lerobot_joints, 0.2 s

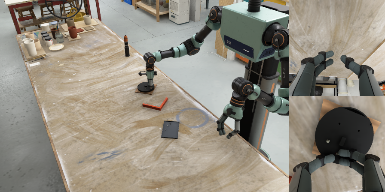R joints 10 33 79 32 -90 108, 460 -459 21, 0 0 -100, -41 -91 0, 8, tips 0 -13 129, 12 12 130, -12 12 130. L joints 11 31 120 26 -107 -67, 500 360 226, 36 10 -93, -18 98 4, 17, tips 0 18 146, 12 -16 146, -12 -16 146. Torso joints 752. Base. Camera 1219 1045 1108, -35 -75 -57, -89 46 -6
{"right_j1.pos": 9.8, "right_j2.pos": 32.6, "right_j3.pos": 78.9, "right_j4.pos": 32.1, "right_j5.pos": -90.3, "right_j6.pos": 108.4, "right_grip.pos": 6, "right_thumb_x.pos": 0.0, "right_thumb_y.pos": -13.1, "right_thumb_z.pos": 129.2, "right_index_x.pos": 11.5, "right_index_y.pos": 11.7, "right_index_z.pos": 130.5, "right_middle_x.pos": -11.5, "right_middle_y.pos": 11.8, "right_middle_z.pos": 130.4, "left_j1.pos": 11.4, "left_j2.pos": 30.9, "left_j3.pos": 119.7, "left_j4.pos": 25.9, "left_j5.pos": -107.3, "left_j6.pos": -67.4, "left_grip.pos": 13, "left_thumb_x.pos": 0.0, "left_thumb_y.pos": 18.1, "left_thumb_z.pos": 145.9, "left_index_x.pos": 11.5, "left_index_y.pos": -16.0, "left_index_z.pos": 146.2, "left_middle_x.pos": -11.5, "left_middle_y.pos": -16.1, "left_middle_z.pos": 146.4, "t1.pos": 751.9, "forward.pos": 0.0, "left.pos": 0.0, "turn_left.pos": 0.0}

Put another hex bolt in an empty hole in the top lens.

{"right_j1.pos": 9.8, "right_j2.pos": 32.8, "right_j3.pos": 79.5, "right_j4.pos": 32.3, "right_j5.pos": -90.7, "right_j6.pos": 108.7, "right_grip.pos": 6, "right_thumb_x.pos": 0.0, "right_thumb_y.pos": -13.3, "right_thumb_z.pos": 129.3, "right_index_x.pos": 11.5, "right_index_y.pos": 11.8, "right_index_z.pos": 130.4, "right_middle_x.pos": -11.5, "right_middle_y.pos": 11.5, "right_middle_z.pos": 130.4, "left_j1.pos": 11.4, "left_j2.pos": 30.9, "left_j3.pos": 119.7, "left_j4.pos": 25.9, "left_j5.pos": -107.3, "left_j6.pos": -67.4, "left_grip.pos": 14, "left_thumb_x.pos": 0.0, "left_thumb_y.pos": 17.8, "left_thumb_z.pos": 145.8, "left_index_x.pos": 11.5, "left_index_y.pos": -15.2, "left_index_z.pos": 146.1, "left_middle_x.pos": -11.5, "left_middle_y.pos": -16.2, "left_middle_z.pos": 146.3, "t1.pos": 751.9, "forward.pos": 0.0, "left.pos": 0.1, "turn_left.pos": 0.0}
